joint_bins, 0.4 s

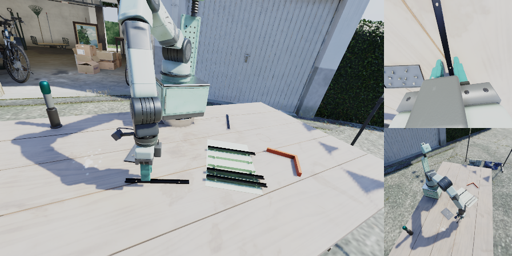R joints 45 60 19 99 -38 28 -69, 426 -280 38, 0 0 -100, 93 -36 0, 27. Camera 861 -373 451, -77 43 -47, 43 90 11

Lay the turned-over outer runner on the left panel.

126 136 125 123 126 124 129 73
